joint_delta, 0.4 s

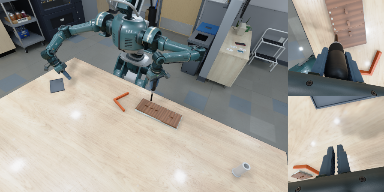R joints 68 53 -75 84 -74 83 62, 470 -238 838, -19 45 -88, -60 -76 -26, 7. L joints 73 96 -66 133 -84 94 -78, 289 371 940, 0 0 -100, 90 -44 0, 33. Torso joints 338. Base. Camera 1007 639 1612, -64 -29 -71, -49 87 9

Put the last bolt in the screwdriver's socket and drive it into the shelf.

R512517472403462533635501 L501500501500501501500467 B500500500
